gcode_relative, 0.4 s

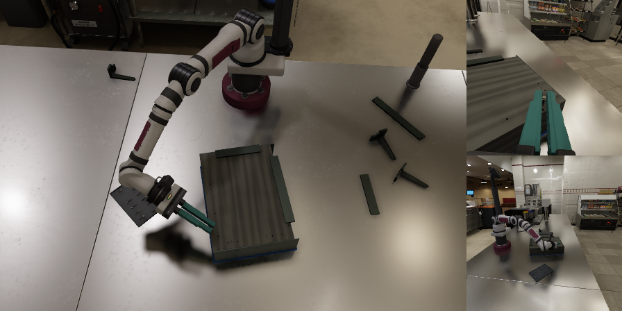R 568 -63 113, 39 86 -33, 91 -40 2, 6. Camera 981 36 1108, -54 -5 -84, -8 100 0

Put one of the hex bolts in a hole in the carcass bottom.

G91 G1 X0.0 Y-0.5 Z-2.0 A0.0 B0.0 C0.0 S0.2
